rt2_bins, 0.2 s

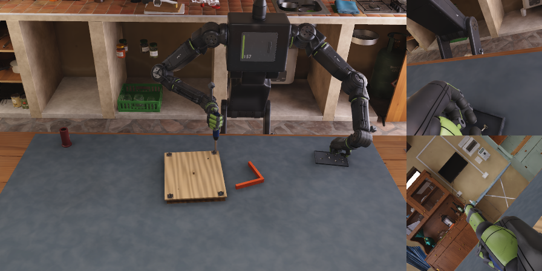R 408 -145 227, 64 77 2, 76 -64 9, 0, tips 66 95 80, 22 45 72, 5 44 73, -11 41 73, -29 45 71. L 364 391 15, -16 14 -98, 80 60 -4, 0, tips 18 -37 106, 18 -58 108, 7 -44 74, -10 -40 66, -21 -39 60. Base. Camera 1916 -252 1201, -82 0 -57, 0 100 1

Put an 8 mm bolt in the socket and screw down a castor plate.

0 129 128 127 128 128 128 255 128 128 128 128 128 128 128 128 128 128 128 128 128 128 128 128 128 128 128 128 128 255 128 128 128 128 128 128 128 128 128 128 128 128 128 128 128 128 128 128
